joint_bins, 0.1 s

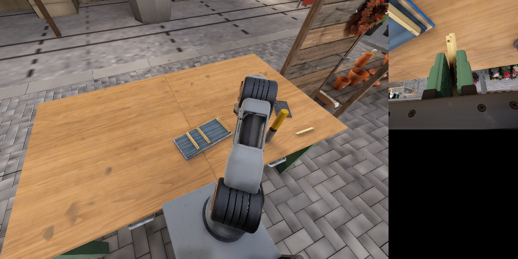R joints 39 58 72 -6 71 156, 438 -329 92, -33 14 -93, -22 -97 -7, 12. Torso joints 514. Base. Camera 9 138 774, 56 -23 -79, -38 -92 0

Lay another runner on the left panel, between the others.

126 116 149 142 102 114 24 128 128 128 128
